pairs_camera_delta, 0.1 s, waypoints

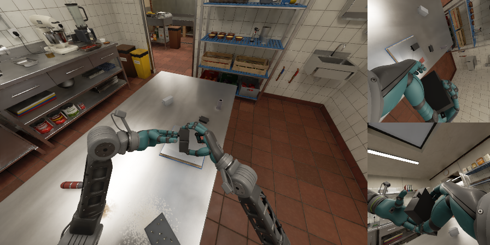R 7 59 447, -90 -8 42, 7 -100 -3, 67, tips 15 5 124, 24 88 125, 6 88 125, -10 44 55. L -27 53 446, 99 9 5, 5 2 -100, 96, tips 15 25 115, 21 -118 117, 4 -119 118, -12 -119 114. Base. Head 0 47. Camera 1490, 0 -68 -73

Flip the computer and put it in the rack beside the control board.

R: position x=+0 y=+0 z=+0 grip=-15 thumb thumb_x=+4 thumb_y=+45 thumb_z=-10 index index_x=-1 index_y=-22 index_z=-2 middle middle_x=+0 middle_y=-20 middle_z=-4 ring ring_x=+0 ring_y=-1 ring_z=+1 | L: position x=+18 y=+1 z=+1 rotation rx=-0.2 ry=+0.4 rz=+0.4 thumb thumb_x=+0 thumb_y=+0 thumb_z=+0 index index_x=+0 index_y=-1 index_z=-1 middle middle_x=+0 middle_y=+0 middle_z=-1 ring ring_x=+0 ring_y=-1 ring_z=-1 | base forward=+0 left=+0 turn_left=+0.0 | head pan=-0.2 tilt=+0.0
